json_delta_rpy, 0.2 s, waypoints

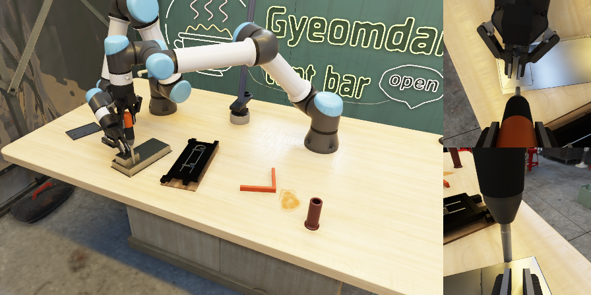R 555 -268 85, 39 78 -49, 89 -45 0, 11. L 568 -214 229, 0 -3 -100, -94 34 -1, 35. Camera 1407 564 811, -76 -36 -54, -43 90 0

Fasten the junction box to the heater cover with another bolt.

{"right": {"position": {"x": 0.0, "y": 0.1, "z": -2.7}, "rotation": {"roll": -0.3, "pitch": 0.2, "yaw": 0.0}}, "left": {"position": {"x": 0.0, "y": 0.0, "z": -4.6}, "rotation": {"roll": 0.0, "pitch": 0.1, "yaw": 0.0}, "grip": 0.29}}
